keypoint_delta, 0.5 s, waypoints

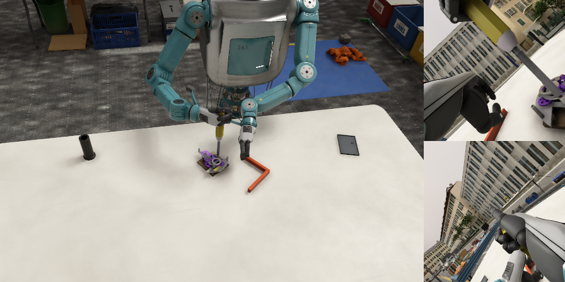R 124 871 979, 96 -7 28, 27 -8 -96, 0, tips 67 95 80, 22 37 68, 6 34 58. L 158 1045 896, -5 77 -64, 6 64 77, 3, tips 18 -34 107, 19 -61 108, 7 -43 74. Base. Camera 1876, 3 72 69, 100 -4 0

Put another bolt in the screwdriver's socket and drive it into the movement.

R500519498501497501501497501t497502500i501503494m499504498 L499501499501503504500497497t500500500i500500500m500500500
